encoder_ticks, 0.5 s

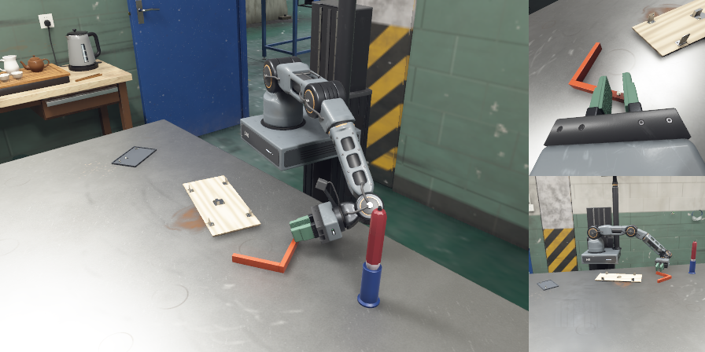R joints -81 81 50 -67 90 -46, 312 511 807, 87 -39 -29, -41 -91 0, 20. Torso joints 480. Base. Camera 825 1337 1477, -40 -79 -47, -89 46 -2
1121,2969,2622,1285,3071,1522,20,480,0,0,2048

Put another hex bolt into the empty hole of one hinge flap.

1211,2796,2756,1615,2822,1418,20,480,0,0,2048
